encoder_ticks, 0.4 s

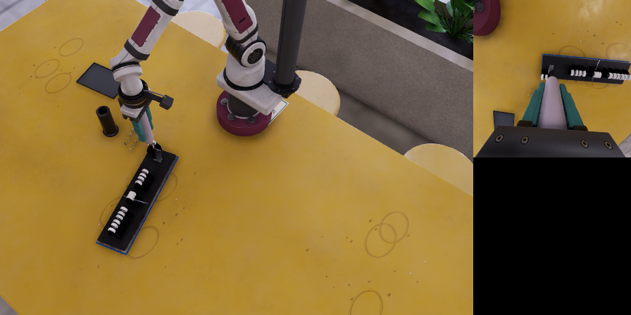R joints 18 13 123 -14 52 41, 298 -98 915, 0 0 -100, 96 29 0, 29. Camera 673 495 1875, -41 -32 -85, -62 79 0
2254,2192,3442,1890,2640,2520,29

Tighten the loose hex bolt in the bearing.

2256,2189,3448,1890,2637,2519,0
